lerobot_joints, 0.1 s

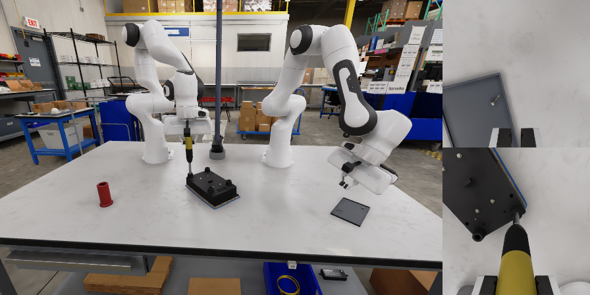R joints 34 -16 9 155 4 41 30, 350 -95 215, 0 0 -100, 18 -98 0, 30. L joints -26 14 1 137 34 46 75, 494 505 113, 1 -45 -89, -80 -54 26, 7. Camera 1169 94 487, -94 -6 -34, -6 100 1
{"right_j1.pos": 33.9, "right_j2.pos": -15.8, "right_j3.pos": 9.0, "right_j4.pos": 155.1, "right_j5.pos": 3.7, "right_j6.pos": 41.0, "right_j7.pos": 29.6, "right_grip.pos": 38, "left_j1.pos": -25.5, "left_j2.pos": 13.7, "left_j3.pos": 0.7, "left_j4.pos": 136.7, "left_j5.pos": 33.9, "left_j6.pos": 46.3, "left_j7.pos": 74.8, "left_grip.pos": 9}

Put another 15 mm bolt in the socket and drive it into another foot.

{"right_j1.pos": 33.9, "right_j2.pos": -15.5, "right_j3.pos": 9.1, "right_j4.pos": 155.7, "right_j5.pos": 3.6, "right_j6.pos": 39.7, "right_j7.pos": 29.8, "right_grip.pos": 1, "left_j1.pos": -23.0, "left_j2.pos": 15.9, "left_j3.pos": -3.4, "left_j4.pos": 138.1, "left_j5.pos": 26.2, "left_j6.pos": 35.6, "left_j7.pos": 84.4, "left_grip.pos": 11}
